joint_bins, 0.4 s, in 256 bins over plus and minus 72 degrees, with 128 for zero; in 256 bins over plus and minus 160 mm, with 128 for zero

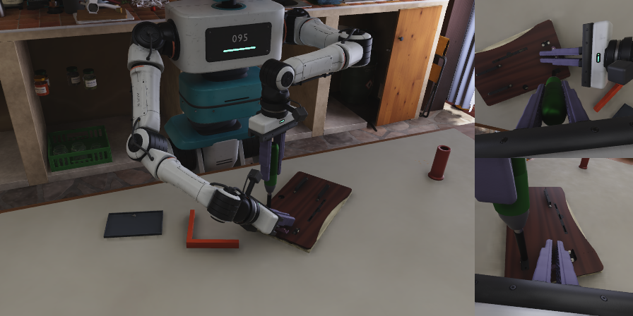R joints 44 17 -39 58 -88 85 -87, 500 -17 32, -21 79 -57, 97 26 0, 8. L joints 94 2 -91 78 -86 90 96, 456 -51 164, 1 0 -100, 34 -94 0, 32. Torso joints 337. Base. Camera 1269 -531 774, -77 37 -52, 42 91 2

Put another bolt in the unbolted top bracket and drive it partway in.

128 128 128 128 128 128 128 18 128 128 128 128 128 128 128 1 128 128 128 128
